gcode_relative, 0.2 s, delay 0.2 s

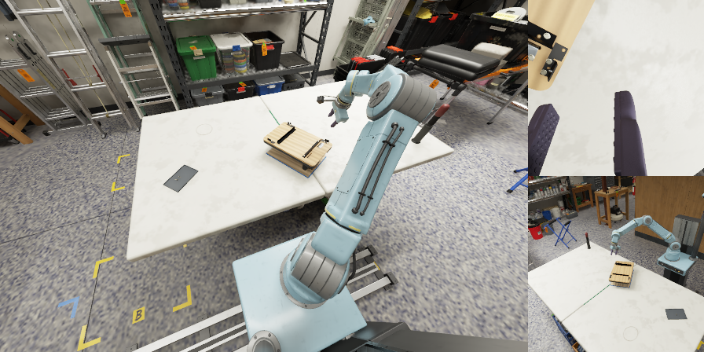R 604 -392 226, 39 0 -92, 90 -21 38, 46. Base. Camera 11 159 702, 59 -21 -78, -34 -94 0

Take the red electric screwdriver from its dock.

G91 G1 X-31.8 Y-26.9 Z16.5 A8.4 B1.4 C-10.6 S45.8
